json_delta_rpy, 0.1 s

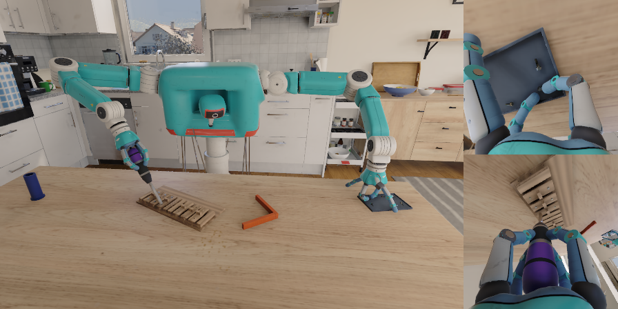R 394 -195 154, 24 49 -84, 5 86 51, 28, tips 0 -21 123, 20 0 122, 0 21 122, -21 0 122. L 295 630 1, 1 0 -100, 57 -83 0, 11, tips 0 12 110, 96 0 108, 0 -12 110, -96 0 109. Base. Camera 1140 234 535, -91 -12 -40, -13 99 -2

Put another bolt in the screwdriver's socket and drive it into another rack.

{"right": {"grip": 0.11}, "left": {"grip": 0.12, "thumb": {"thumb_x": 0.0, "thumb_y": 1.3, "thumb_z": 0.9}}}
